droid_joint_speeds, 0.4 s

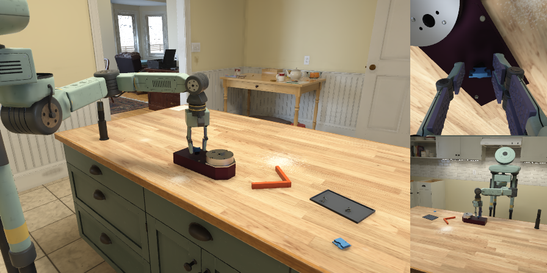R joints -33 96 88 102 88 94 57, 720 -142 840, 5 7 -100, -81 58 0, 40. Torso joints 619. Base. Camera 4 -860 1222, 69 65 -32, 68 -73 -1

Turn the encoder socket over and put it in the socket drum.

[0.00, 0.00, 0.01, 0.00, 0.00, 0.00, -0.11, 0.67, 0.000, 0.000, 0.000, 0.000]
